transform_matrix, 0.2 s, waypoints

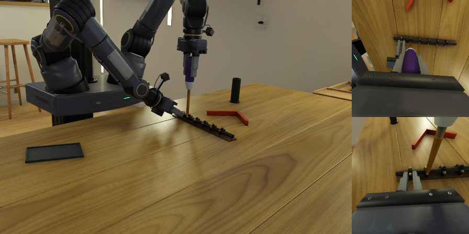R 429 114 24, 14 84 -53, 99 -16 0, 11. L 473 112 187, -1 0 -100, 99 -16 -1, 31. Base. Camera 1265 -798 397, -65 70 -30, 72 69 5
right matrix: 0.085 0.987 0.136 0.429 0.519 -0.161 0.839 0.114 0.850 -0.001 -0.526 0.024; gripper: 0.011
left matrix: 0.162 0.987 -0.010 0.473 0.987 -0.162 -0.005 0.112 -0.006 -0.009 -1.000 0.187; gripper: 0.031
base: 0.000 0.000 0.000

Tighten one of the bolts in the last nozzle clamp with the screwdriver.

right matrix: 0.085 0.987 0.135 0.428 0.522 -0.160 0.838 0.113 0.848 -0.001 -0.529 0.022; gripper: 0.008
left matrix: 0.163 0.987 -0.007 0.461 0.987 -0.164 -0.008 0.118 -0.009 -0.006 -1.000 0.198; gripper: 0.000
